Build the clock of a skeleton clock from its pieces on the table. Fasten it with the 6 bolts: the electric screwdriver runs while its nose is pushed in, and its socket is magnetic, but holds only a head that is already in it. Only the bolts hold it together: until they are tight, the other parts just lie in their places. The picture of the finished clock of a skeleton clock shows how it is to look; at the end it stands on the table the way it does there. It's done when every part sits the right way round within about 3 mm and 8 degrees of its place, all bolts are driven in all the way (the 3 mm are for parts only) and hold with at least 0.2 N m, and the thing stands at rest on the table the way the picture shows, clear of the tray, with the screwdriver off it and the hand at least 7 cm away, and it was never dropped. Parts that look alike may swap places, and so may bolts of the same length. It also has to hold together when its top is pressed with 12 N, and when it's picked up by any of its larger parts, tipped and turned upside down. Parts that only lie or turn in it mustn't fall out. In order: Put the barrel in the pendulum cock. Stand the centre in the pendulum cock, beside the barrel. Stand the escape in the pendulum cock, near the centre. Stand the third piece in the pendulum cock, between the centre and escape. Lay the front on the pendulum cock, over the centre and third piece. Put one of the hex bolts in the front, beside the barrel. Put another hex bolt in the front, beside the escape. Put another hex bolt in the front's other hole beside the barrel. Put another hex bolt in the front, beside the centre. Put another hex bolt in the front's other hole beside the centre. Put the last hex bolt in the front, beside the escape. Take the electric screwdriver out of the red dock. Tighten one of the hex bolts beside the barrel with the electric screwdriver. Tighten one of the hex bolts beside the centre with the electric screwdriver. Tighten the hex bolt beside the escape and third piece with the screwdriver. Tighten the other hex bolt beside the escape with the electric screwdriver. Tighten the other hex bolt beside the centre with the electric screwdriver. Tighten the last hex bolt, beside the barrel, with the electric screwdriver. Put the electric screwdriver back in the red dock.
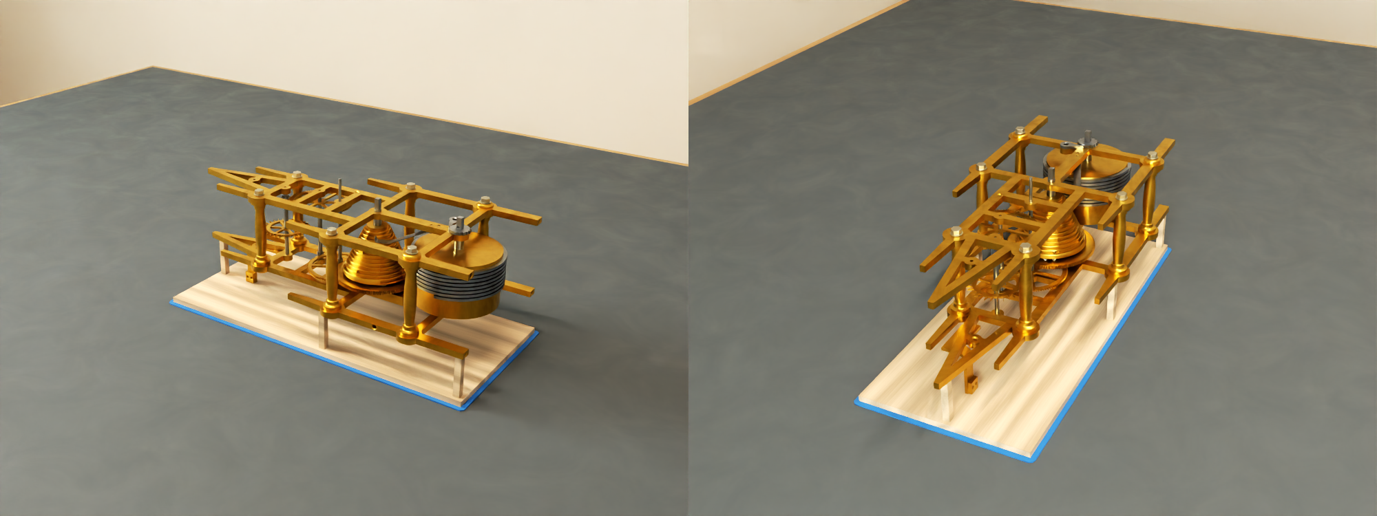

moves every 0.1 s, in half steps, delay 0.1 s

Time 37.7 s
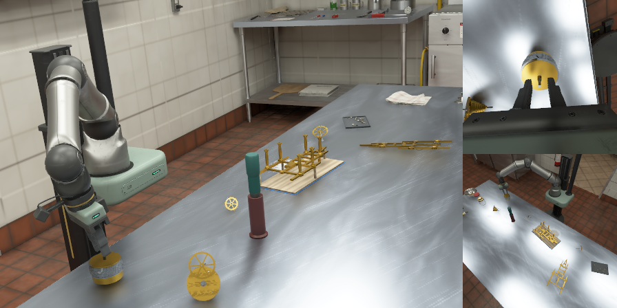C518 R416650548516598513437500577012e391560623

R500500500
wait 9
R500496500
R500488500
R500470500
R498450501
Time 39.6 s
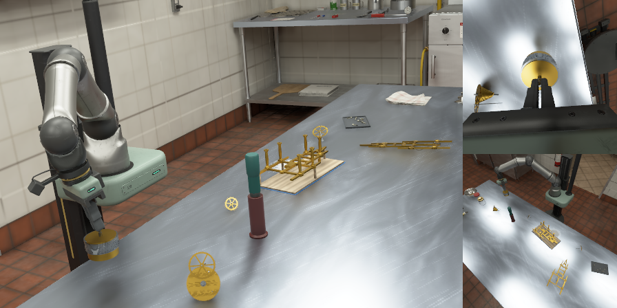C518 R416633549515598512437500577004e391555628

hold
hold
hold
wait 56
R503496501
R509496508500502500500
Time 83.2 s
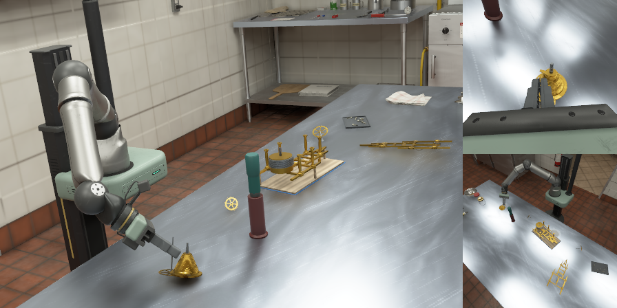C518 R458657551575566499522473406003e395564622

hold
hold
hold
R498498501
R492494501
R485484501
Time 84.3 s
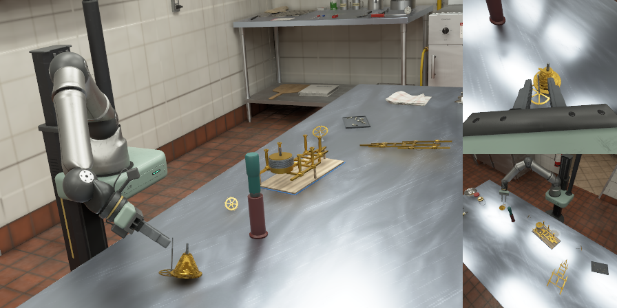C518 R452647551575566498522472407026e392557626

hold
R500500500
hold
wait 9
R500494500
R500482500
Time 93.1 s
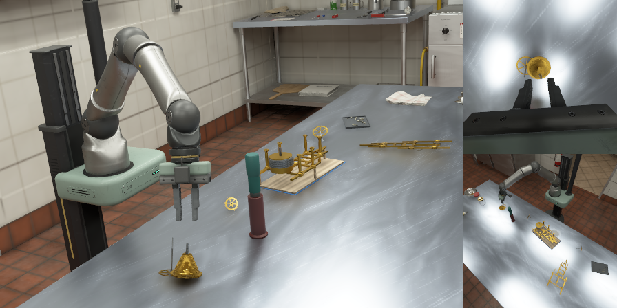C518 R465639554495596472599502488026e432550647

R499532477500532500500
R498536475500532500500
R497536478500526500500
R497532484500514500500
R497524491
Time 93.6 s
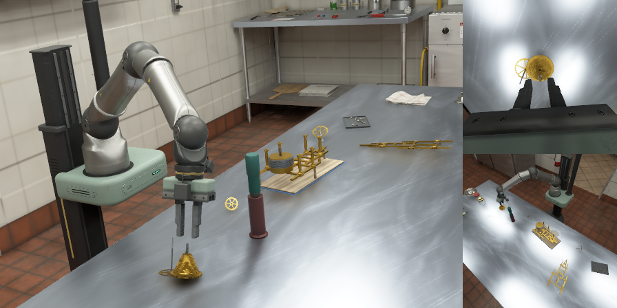C518 R464648549488596475593502462026e438561641

R498514494
R499510498
hold
hold
R500500500
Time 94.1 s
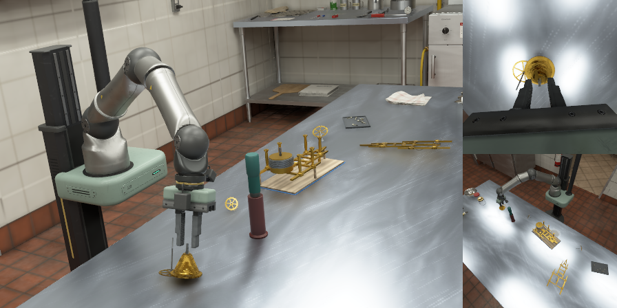C518 R464651548488596475593502462026e438562641

R500500500500500500474
hold
hold
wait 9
R499494498
R499484498
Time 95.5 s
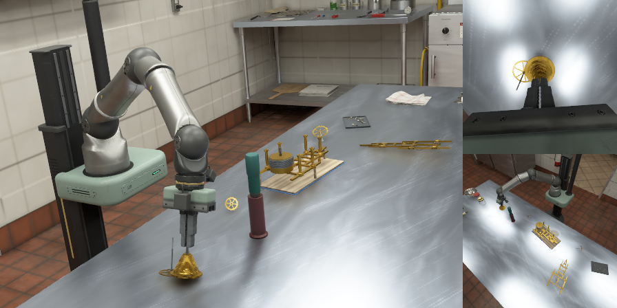C518 R464651548488596475593502462004e438562640

R500470500507500496500
R503454501512500492500
R500448500518500490500
R501448502521500488500
R498452501521500488500
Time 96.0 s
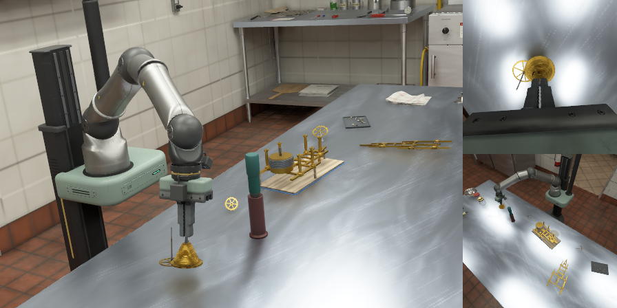C518 R464640548495599489593500462004e432562636

R499458498520500489500
R499468498514500493500
R499480498507500496500
R503486501503500497500
hold
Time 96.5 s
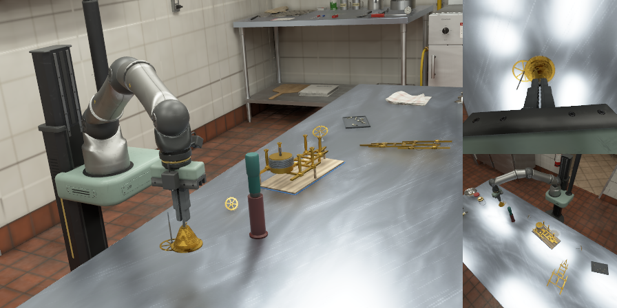C518 R464633548501600500593499462004e428566631

hold
R498498501
hold
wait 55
R501492504500498500500
R505488509500492500500
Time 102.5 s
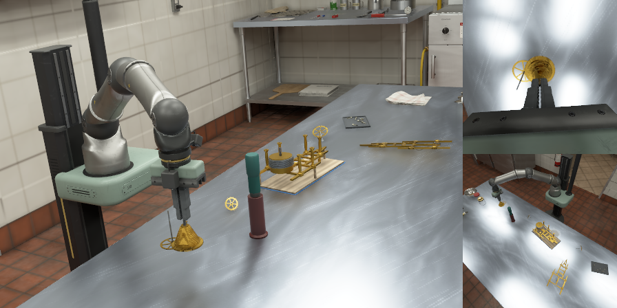C518 R464633548501600500593499462004e428566631

R513478519500482500500
R519466531500470500500
R524452545500462500500
R525444555500456500500
R528440556500452500500
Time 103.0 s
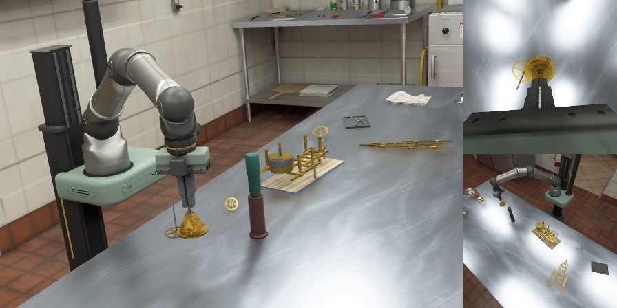C518 R469626556501600501599499487004e428557638

R533438552500450500500
R535440552500450500500
R528442552500450500500
R527442554500450500500
R531440553500450500500
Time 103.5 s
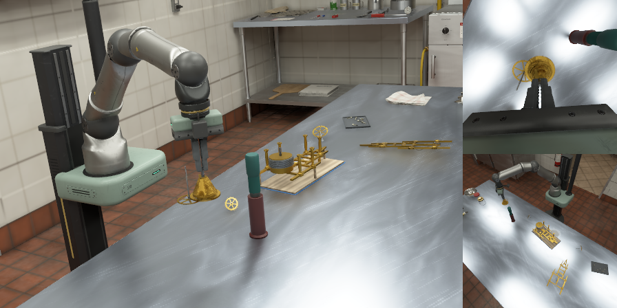C518 R478609572500600501592499539004e427547648

R531440553500450500500
R531442555500450500500
R530446557500452500500
R530450555499452498500
R530460555500450500500
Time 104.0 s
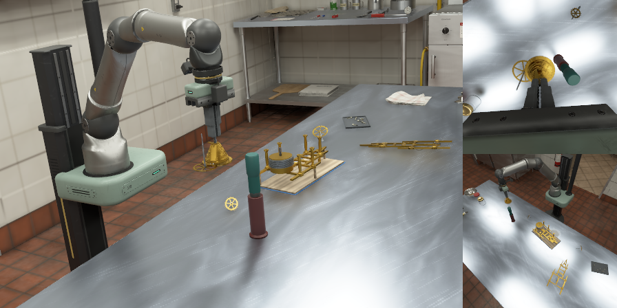C518 R485595586500600501568500573004e426540656

R529476554500450500500
R529486554500450500500
R527490554500450500500
R530490555500452500500
R530490555502452499500
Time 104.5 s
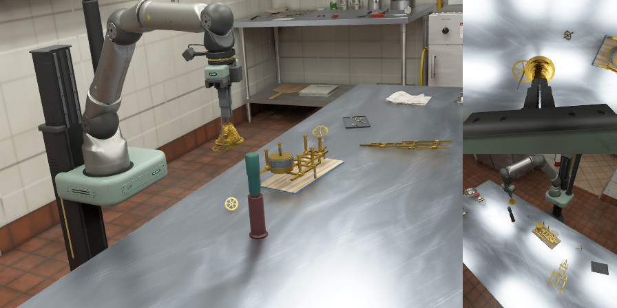C518 R493591601500600500526500597004e426536662

R529492554502450499500
R529496554500450500500
R530502555499452498500
R530506555499452498500
R527510554500450500500
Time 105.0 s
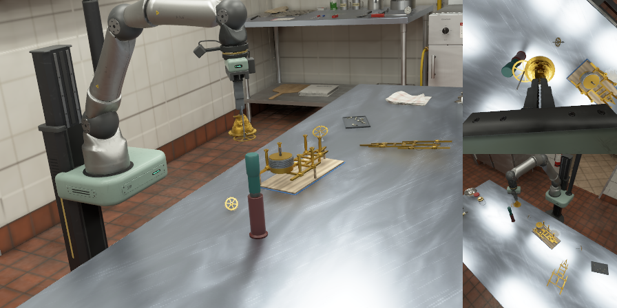C518 R502591618500600500475500597004e426534667

R530516555500450500500
R529516554500450500500
R528514552500450500500
R528516552500452500500
R528516556500452500500
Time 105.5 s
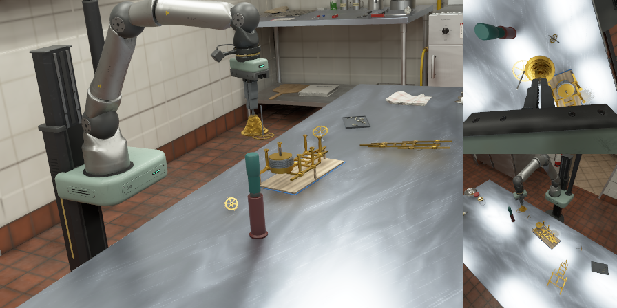C518 R510597632500600500433500574004e427534669

R528514556500450500500e508504499
R528514556500450500500
R529514554502452499500
R530512555502450499500
R529514554500450500500
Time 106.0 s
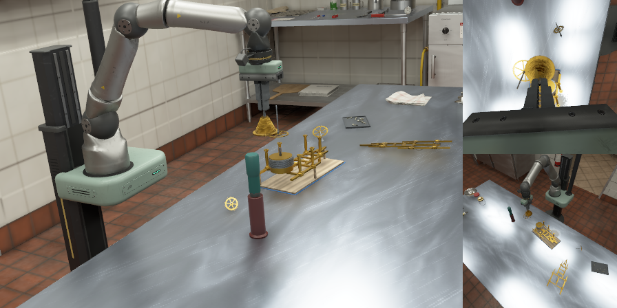C518 R517601646500600500408500540004e431535670

R529514554500450500500
R530512555500450500500
R530514555500452500500
R530516555502452499500
R527516554502450499500
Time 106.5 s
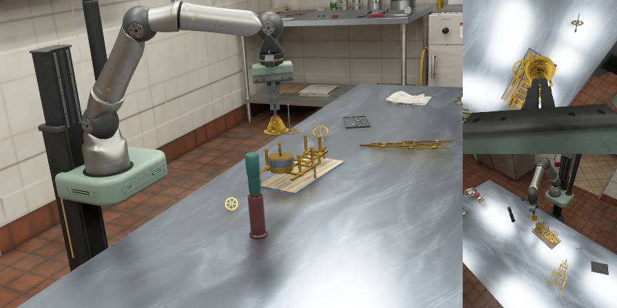C518 R526606663500600500401500488004e437539671

R527516554500450500500
R529514554499452498500
R531516553500452500500
R533514552500450500500
R531518555502450499500
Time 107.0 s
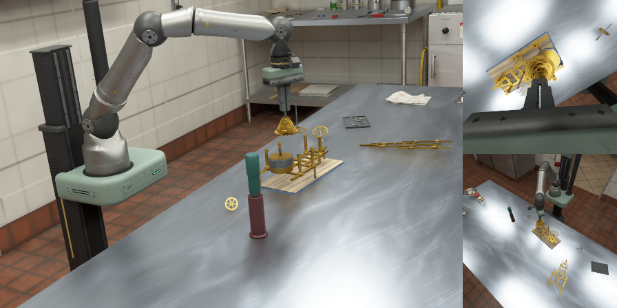C518 R533611676499600500415499448004e445544673

R526522552502454499500
R522536539500464500500
R513552525500476500500
R504558511500488500500
R498554505
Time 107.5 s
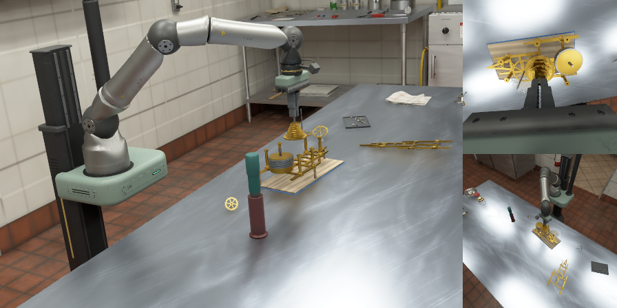C518 R539624686500600500437500422004e451550673

R496552501
R496548495500500500500
R496536493
R493522492
R493510492
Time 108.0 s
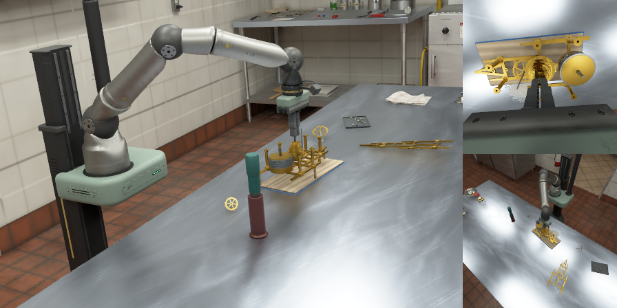C518 R538636686500600500437500422004e453552671

hold
hold
hold
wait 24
R500498500
R501498502
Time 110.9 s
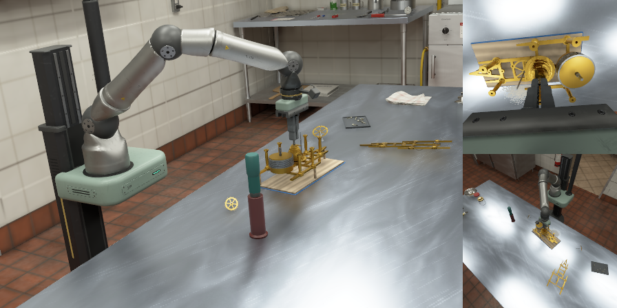C518 R538637685500600500437500422004e453552671

R501498502
hold
R500498500
R500500500
hold
R500500500
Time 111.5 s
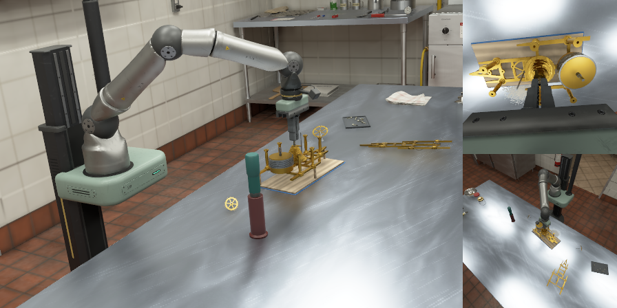C518 R538638685500600500437500422004e453552671

hold
R499500498
R499500498
R499500498
hold
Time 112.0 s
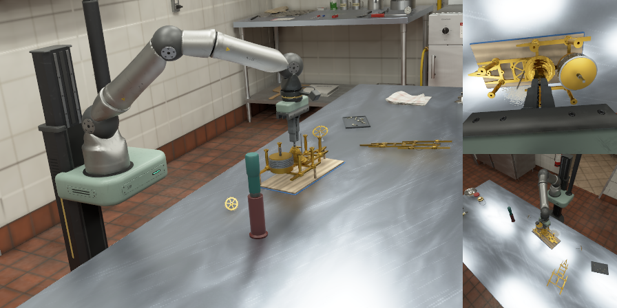C518 R538638685500600500437500422004e453553671

hold
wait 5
R500498500
R500500500
hold
R500498500501500497500
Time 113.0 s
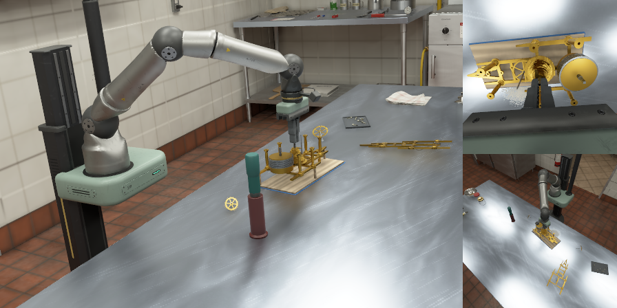C518 R538639685500600500437500422004e453553671

R500500500501498497500
hold
hold
hold
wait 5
R500504500500500500517
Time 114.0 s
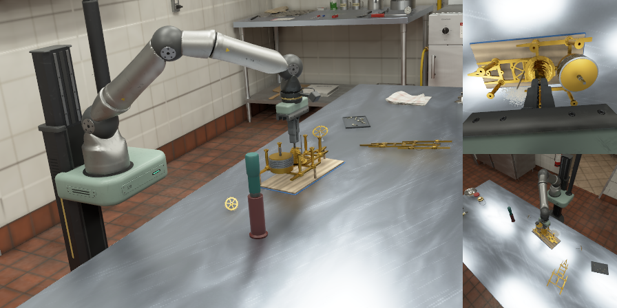C518 R538639685501600501438501421004e453553670

hold
hold
hold
R500496500
R500490500
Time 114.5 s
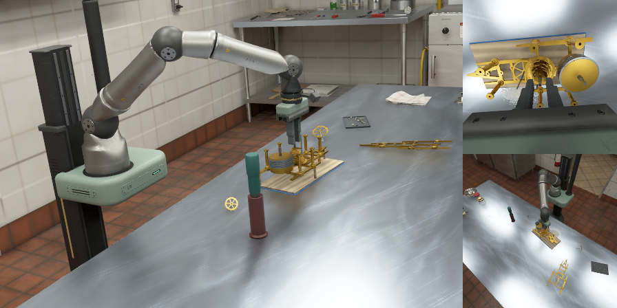C518 R538639685500600501438501421021e453553670

R500476500
R499462498
R499452498
R500450500
R498458501
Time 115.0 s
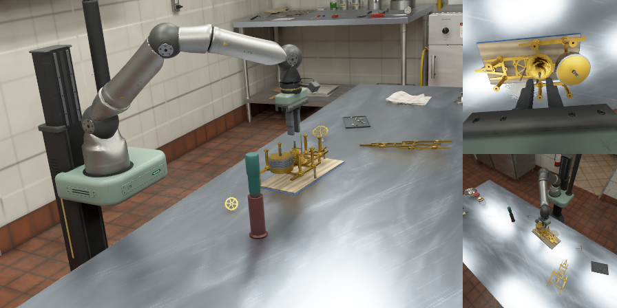C518 R538629684501600501438501421021e451550672

R498474501
R500486500
R501494502
hold
hold
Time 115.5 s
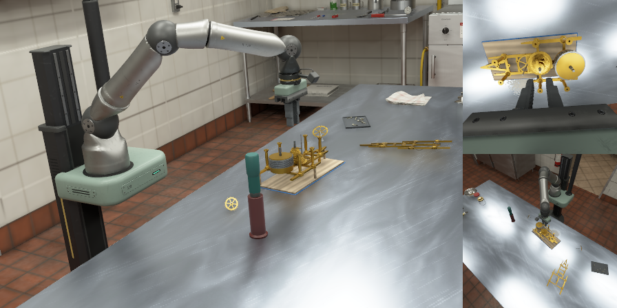C518 R538625685501600501438501421021e450549672

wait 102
R499500498500500500535
R494500494497504499500
R485502488496508499500
R470504474491516499500
R453508457485526499500
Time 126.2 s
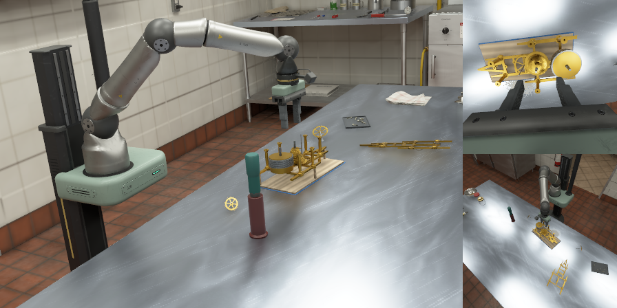C518 R535626682501600497433498426056e447546672

R436510444480532498500
R427512436478538497500
R426512432477540495500
R425514430475540494500
R429520434474538492500
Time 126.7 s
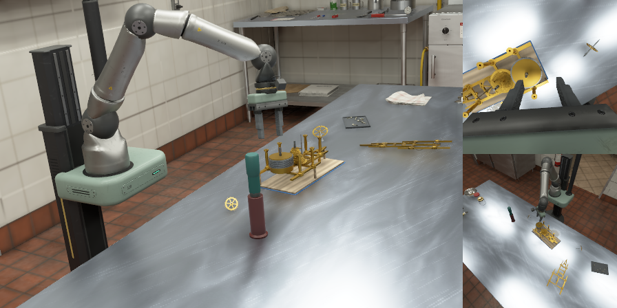C518 R515629664500597476411489455056e433534677

R432526439475536489500
R438542441480532490500
R441558446480528490500
R444562447480526490500
R445560449482526489500
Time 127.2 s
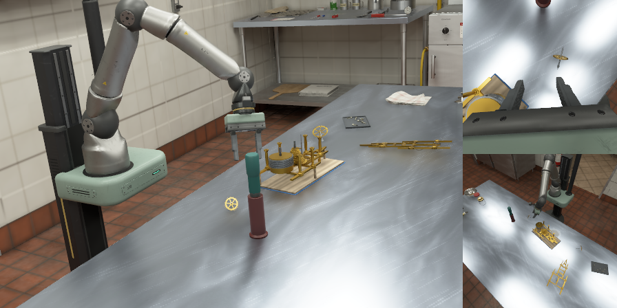C518 R497643647499589455401493488056e429531681

R448554454483522489500
R455546462486518490500
R468532475489512493500
R480522486494508496500
R490510495497504499500
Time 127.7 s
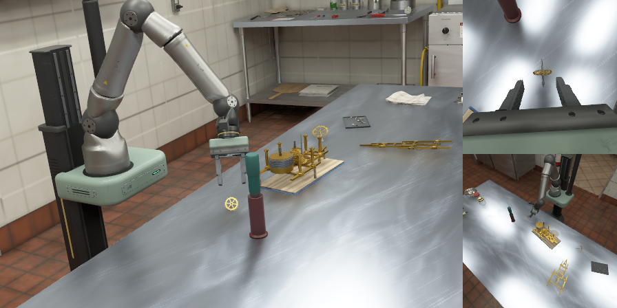C518 R488653639499585447400500501056e432532681

R497504497
hold
hold
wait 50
R501506497
R501514491
